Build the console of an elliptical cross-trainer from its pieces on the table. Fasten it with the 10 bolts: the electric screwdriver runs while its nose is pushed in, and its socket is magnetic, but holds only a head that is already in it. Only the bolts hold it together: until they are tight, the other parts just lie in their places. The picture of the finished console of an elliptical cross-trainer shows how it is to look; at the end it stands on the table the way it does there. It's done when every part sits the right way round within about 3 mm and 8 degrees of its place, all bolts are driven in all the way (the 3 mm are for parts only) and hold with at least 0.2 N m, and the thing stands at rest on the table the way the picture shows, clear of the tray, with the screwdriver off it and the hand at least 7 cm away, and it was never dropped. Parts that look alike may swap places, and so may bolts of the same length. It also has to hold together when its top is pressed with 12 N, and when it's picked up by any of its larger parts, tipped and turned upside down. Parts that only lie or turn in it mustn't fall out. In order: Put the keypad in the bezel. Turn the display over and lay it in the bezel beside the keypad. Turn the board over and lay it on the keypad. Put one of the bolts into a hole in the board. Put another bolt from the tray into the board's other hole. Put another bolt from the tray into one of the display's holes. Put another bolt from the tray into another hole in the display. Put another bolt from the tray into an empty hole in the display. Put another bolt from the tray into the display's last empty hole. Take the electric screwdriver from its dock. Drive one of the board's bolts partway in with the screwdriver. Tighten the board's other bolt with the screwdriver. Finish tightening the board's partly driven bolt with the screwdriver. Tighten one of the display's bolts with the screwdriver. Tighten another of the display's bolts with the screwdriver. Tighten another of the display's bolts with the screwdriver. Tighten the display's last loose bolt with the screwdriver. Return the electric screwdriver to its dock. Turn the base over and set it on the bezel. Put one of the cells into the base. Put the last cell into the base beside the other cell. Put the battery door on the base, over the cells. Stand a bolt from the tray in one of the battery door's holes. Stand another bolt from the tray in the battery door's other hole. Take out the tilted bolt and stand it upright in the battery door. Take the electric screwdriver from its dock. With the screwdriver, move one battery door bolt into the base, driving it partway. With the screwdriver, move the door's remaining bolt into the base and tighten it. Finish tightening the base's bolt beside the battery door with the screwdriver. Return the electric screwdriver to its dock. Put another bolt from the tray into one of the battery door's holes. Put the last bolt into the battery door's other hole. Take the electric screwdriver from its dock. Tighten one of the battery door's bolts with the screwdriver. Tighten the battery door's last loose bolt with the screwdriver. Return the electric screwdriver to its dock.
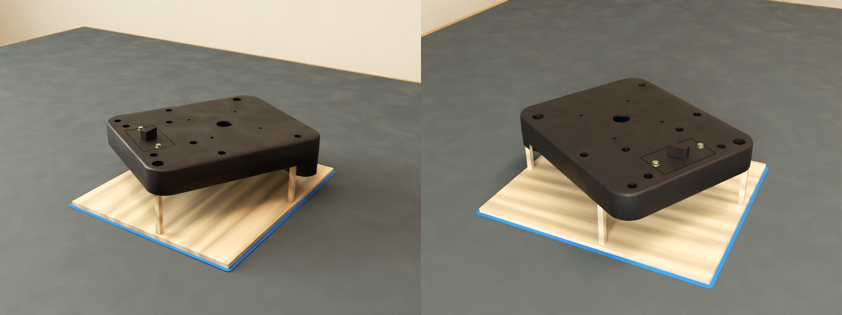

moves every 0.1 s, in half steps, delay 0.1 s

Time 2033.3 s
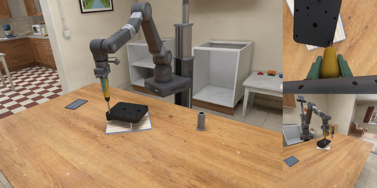C523 R444601503500600500485500401033e501507567

hold
R499496506
R497496504
hold
hold
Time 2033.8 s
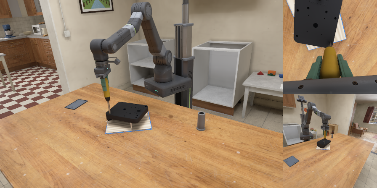C523 R444601503500600500485500401033e501507568

R502496500
R502498502
hold
hold
hold
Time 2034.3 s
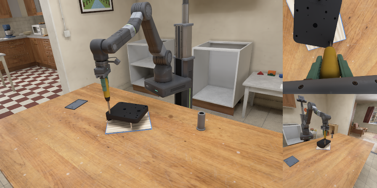C523 R444601503500600499485500401033e501507568

hold
hold
hold
hold
hold
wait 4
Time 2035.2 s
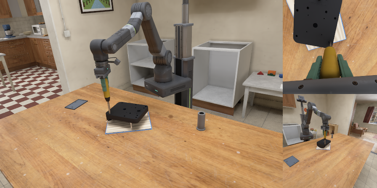C523 R444602503500600500485500401033e501507567

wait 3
R497498504
hold
hold
R504498503
R506498503
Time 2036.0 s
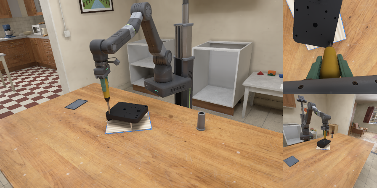C523 R444602503500600500485500401033e501507567

hold
R501496506
hold
R499496504
R500496500
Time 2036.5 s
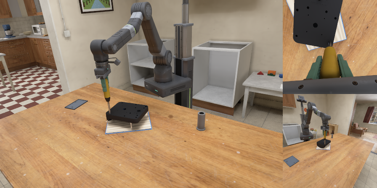C523 R444602503500600500485500401033e501507568

R498496500
R500496500
hold
R501496504
R501496504
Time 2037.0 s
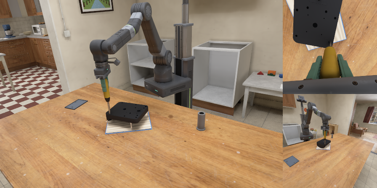C523 R444602503500600500485500401033e501507567

hold
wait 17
R500500502
R500508502
R502510502
hold
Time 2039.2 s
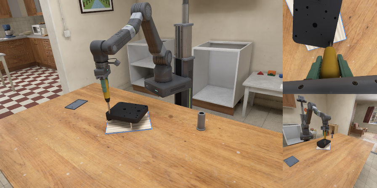C523 R444603503500600500485500401033e501508567

hold
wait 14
R501500504
hold
R501500506
R499500504
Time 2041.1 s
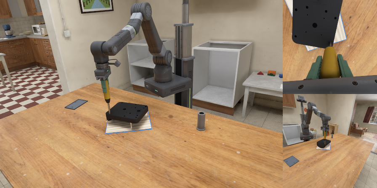C523 R444604503500600499485499401033e501508567

R497500504
hold
hold
R500500502
hold
R502500500
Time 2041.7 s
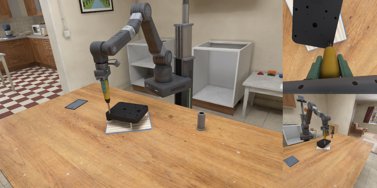C523 R444604503501600500485500401033e501508567

hold
hold
R502500502
hold
R499500504
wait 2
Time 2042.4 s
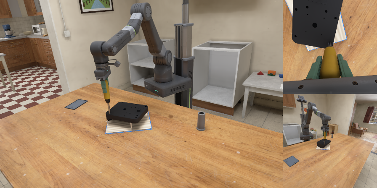C523 R444604503500600500485500401033e501508567

hold
R502498502
hold
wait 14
R500496502
hold
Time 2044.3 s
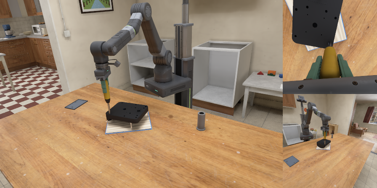C523 R444604503500600500485500401033e501508567

hold
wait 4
R502496502500500502500
hold
hold
hold
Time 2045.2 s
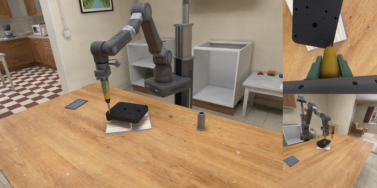C523 R444604503500600500485500401033e501508567

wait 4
R499500504
R499504504
R500508502
R500508502
hold
R500506502
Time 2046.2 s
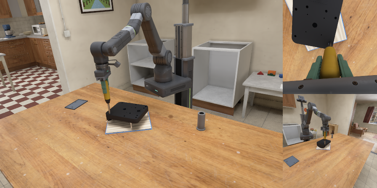C523 R444605503500600500485500401033e501508567

hold
R500506502
R501506504
R501508504
hold
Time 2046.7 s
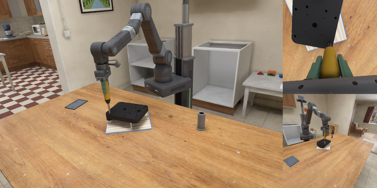C523 R444605503500600500485500401033e501508567

R500506502
hold
hold
R500508502
hold
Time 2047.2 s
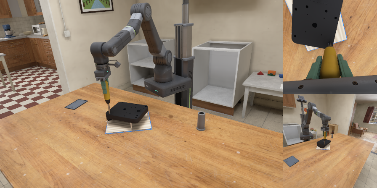C523 R444605503500600500485500401033e501508566

hold
hold
hold
hold
R501508504
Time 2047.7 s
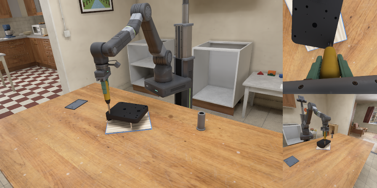C523 R444605503500600500485500401033e501508566

hold
hold
R500506502
hold
R500508502
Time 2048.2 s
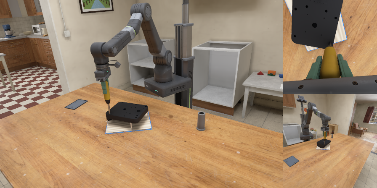C523 R444605503500600500485500401033e501508566

hold
hold
hold
hold
hold
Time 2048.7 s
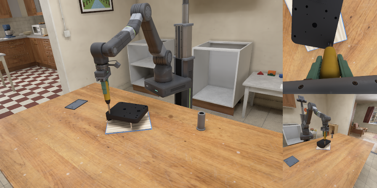C523 R444606503500600500485500401033e500508566

hold
hold
hold
hold
R499508504
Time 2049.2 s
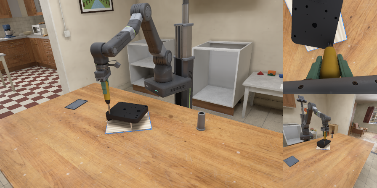C523 R444606503500600500485500401033e500508566

hold
hold
R502506502
hold
hold
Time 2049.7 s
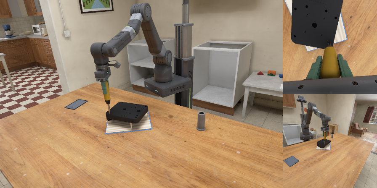C523 R444606503500600500485500401033e500508566

hold
hold
R499508504
hold
R500506502
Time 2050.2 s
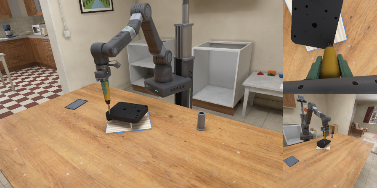C523 R444606503500600500485500401033e501508566

hold
hold
hold
hold
hold
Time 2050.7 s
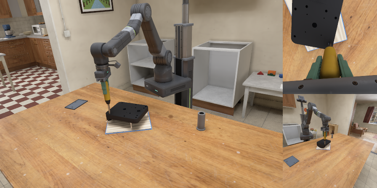C523 R444606503500600500485500401033e500508566

hold
hold
hold
hold
R499502504500496502500
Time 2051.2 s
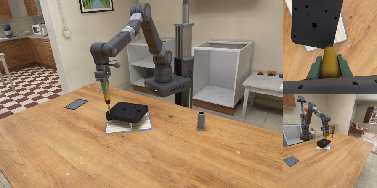C523 R444606503500600500485500401033e500508566

R499500504500494502500
R499498504500496502500
R499498504
R499498504
R499498504
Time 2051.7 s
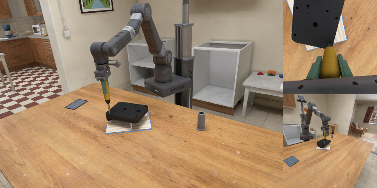C523 R444605503500600500488500401033e501508567

R499496504
R501494504
hold
R500490502
R499486504
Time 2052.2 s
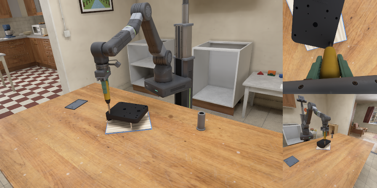C523 R444605503500600499488499401033e501508567

R499482504
R499480506
R497478504
R499476504
R504476503
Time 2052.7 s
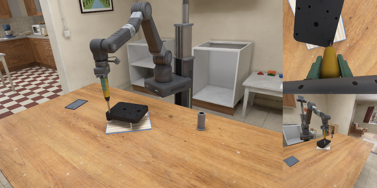C523 R444601504500600500488500401033e501507568

R508478501
R508484501
hold
R502494502
hold
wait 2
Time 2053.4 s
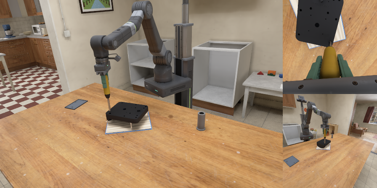C523 R445597503500600500488500401033e503505569

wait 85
R515496506
R543496513
R570496519
R587498526500500498500
R597498527
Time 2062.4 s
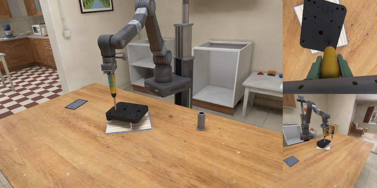C523 R456597506499600500488500401033e508502573

R599498527
R601498528
R603496526
R598494523
R585494523
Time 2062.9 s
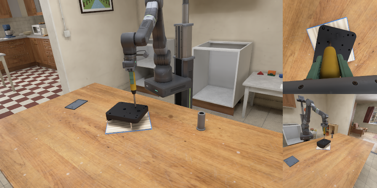C523 R484597513500600500488500401033e522494583

R566498520
R543502513
R521508507
R506510503
R500508502
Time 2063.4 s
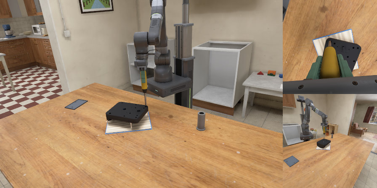C523 R497599516500600500488500401033e528491589

hold
hold
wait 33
R500500502
R498502502
R496502499
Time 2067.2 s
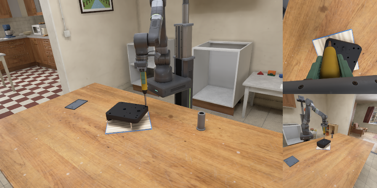C523 R497600516500600500488500401033e528491588

hold
R500498502
hold
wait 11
R497498504
hold
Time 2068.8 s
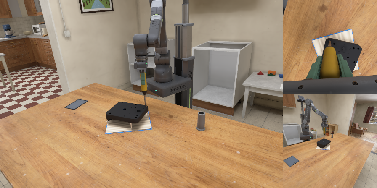C523 R497601516500600500488500401033e528491587

hold
R502496502
hold
R499496504
hold
R497498504
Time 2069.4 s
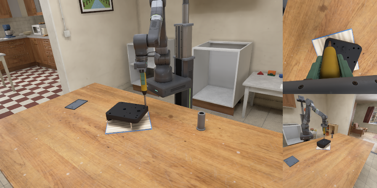C523 R497601516500600500488500401033e528491587

hold
R499498504
hold
hold
hold
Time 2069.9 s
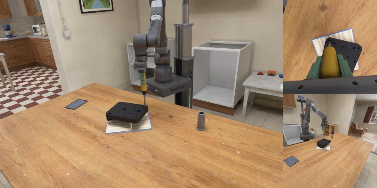C523 R496601516500600500488500401033e527491587

hold
hold
hold
hold
hold
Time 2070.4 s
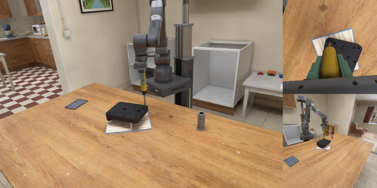C523 R496601516500600500488500401033e527491587

hold
hold
hold
hold
hold
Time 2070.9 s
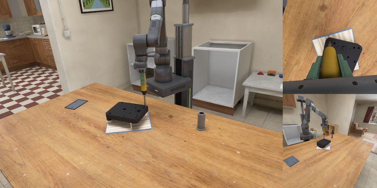C523 R496601516500600500488500401033e527491587

hold
R504498503
hold
hold
R499500504
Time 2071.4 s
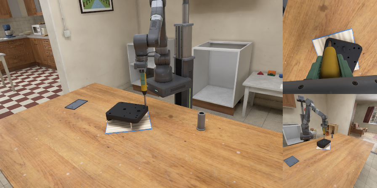C523 R497601516500600500488500401033e528491587

R498500502
hold
R498500500
R500500498
R502500500
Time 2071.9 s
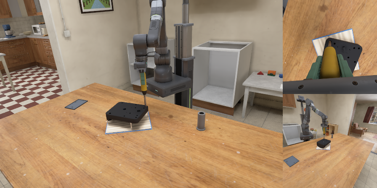C523 R496601516501600500488500401033e527491587

R504498503
R501498504
hold
R498498502
R496498499
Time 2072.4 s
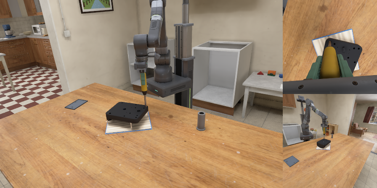C523 R497602516501600500488500401033e528491587

hold
R500496502500500502500
hold
hold
hold
